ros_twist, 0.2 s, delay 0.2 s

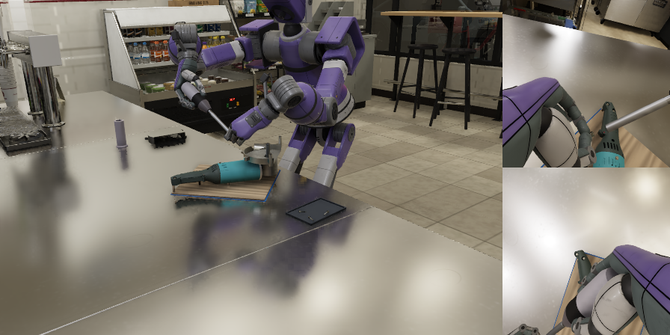R 627 7 281, 8 83 -55, 36 -54 -76, 29, tips 14 24 124, 23 67 125, 6 68 125, -10 43 55. L 632 158 181, -29 -67 -68, -96 17 23, 0, tips 18 -39 106, 19 -51 108, 7 -45 63, -10 -43 56. Base. Camera 1621 1036 572, -72 -60 -34, -63 78 -2

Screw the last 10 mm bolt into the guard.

right_twist: {linear: {x: 0.000, y: 0.000, z: 0.000}, angular: {x: 0.00, y: 0.00, z: 0.00}}
right_gripper: {position: 0.014}
right_thumb: {thumb_x: 0.004, thumb_y: 0.001, thumb_z: 0.005}
right_index: {index_x: 0.000, index_y: 0.000, index_z: 0.000}
right_middle: {middle_x: 0.000, middle_y: 0.000, middle_z: 0.000}
right_ring: {ring_x: 0.000, ring_y: 0.000, ring_z: 0.000}
left_twist: {linear: {x: 0.000, y: 0.000, z: 0.000}, angular: {x: 0.00, y: 0.00, z: 0.00}}
left_gripper: {position: 0.000}
left_thumb: {thumb_x: 0.000, thumb_y: 0.000, thumb_z: 0.000}
left_index: {index_x: 0.000, index_y: 0.000, index_z: 0.000}
left_middle: {middle_x: 0.000, middle_y: 0.000, middle_z: 0.000}
left_ring: {ring_x: 0.000, ring_y: 0.000, ring_z: 0.000}
cmd_vel: {linear: {x: 0.000, y: 0.000}, angular: {z: 0.00}}
